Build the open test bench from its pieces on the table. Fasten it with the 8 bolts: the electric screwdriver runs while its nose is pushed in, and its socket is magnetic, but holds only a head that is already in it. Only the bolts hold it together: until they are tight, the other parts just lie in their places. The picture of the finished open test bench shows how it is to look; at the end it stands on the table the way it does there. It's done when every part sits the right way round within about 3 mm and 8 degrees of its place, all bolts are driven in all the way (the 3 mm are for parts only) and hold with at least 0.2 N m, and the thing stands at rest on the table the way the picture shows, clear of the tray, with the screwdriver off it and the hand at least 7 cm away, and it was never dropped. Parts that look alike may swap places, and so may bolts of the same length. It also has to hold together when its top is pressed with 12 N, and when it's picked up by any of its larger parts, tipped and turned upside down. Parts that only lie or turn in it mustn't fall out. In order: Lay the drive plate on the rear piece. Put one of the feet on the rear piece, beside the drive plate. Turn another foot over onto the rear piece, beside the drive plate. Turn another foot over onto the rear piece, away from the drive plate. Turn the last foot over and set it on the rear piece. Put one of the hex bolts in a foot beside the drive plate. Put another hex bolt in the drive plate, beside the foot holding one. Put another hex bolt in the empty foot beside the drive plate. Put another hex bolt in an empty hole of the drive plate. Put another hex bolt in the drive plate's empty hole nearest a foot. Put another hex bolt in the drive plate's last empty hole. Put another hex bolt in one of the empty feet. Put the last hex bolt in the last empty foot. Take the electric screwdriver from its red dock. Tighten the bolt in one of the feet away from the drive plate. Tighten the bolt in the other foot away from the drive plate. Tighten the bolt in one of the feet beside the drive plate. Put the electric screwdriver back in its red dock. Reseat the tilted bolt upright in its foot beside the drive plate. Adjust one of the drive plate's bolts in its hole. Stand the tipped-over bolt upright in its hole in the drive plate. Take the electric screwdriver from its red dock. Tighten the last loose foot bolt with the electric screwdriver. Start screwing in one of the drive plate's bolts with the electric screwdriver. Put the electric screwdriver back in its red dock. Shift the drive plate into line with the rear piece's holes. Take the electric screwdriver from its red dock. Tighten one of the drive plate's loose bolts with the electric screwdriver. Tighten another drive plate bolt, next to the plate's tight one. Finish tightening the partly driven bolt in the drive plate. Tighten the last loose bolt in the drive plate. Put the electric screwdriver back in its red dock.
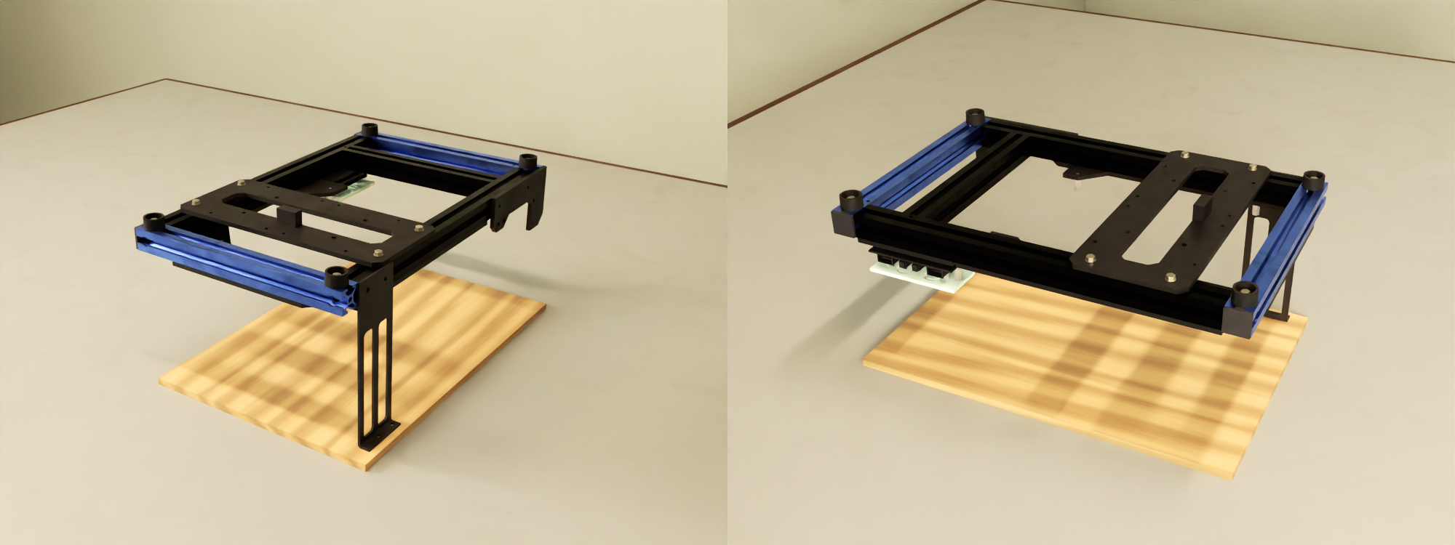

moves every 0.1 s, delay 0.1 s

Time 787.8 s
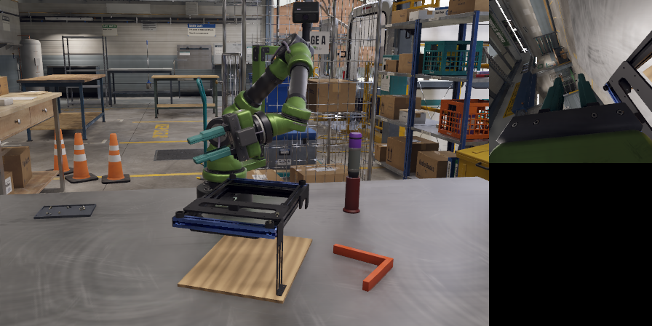C513 R475546478408526469528596499030e536497565

R482497513485507492500
R482498513485507492500
R482498513485507493500
R482498513485507493500
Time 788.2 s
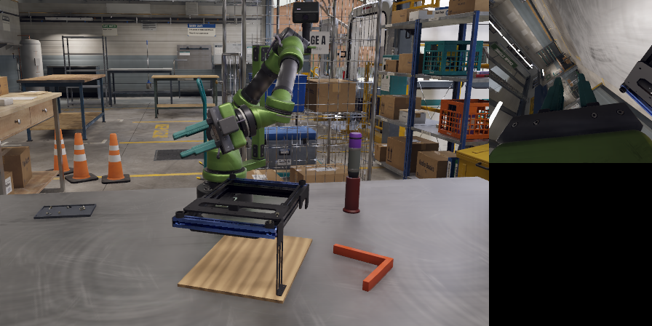C513 R467545484409530472538589474030e532493568

R482498514485507493500
R483499514485507492500
R483501513485508492500
R481501513485508493500
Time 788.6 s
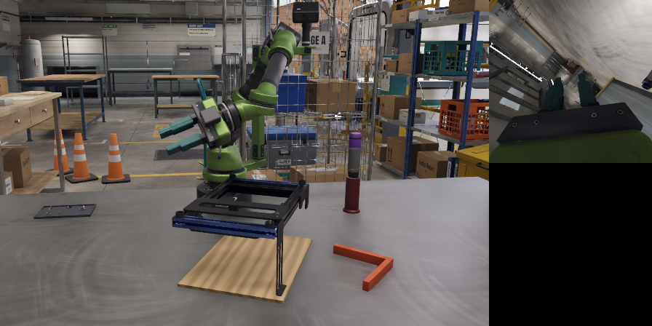C513 R460544490410535474543575450030e529490572

R481501514486508493500
R481501515486508493500
R481501514485508492500
R482502513486509492500
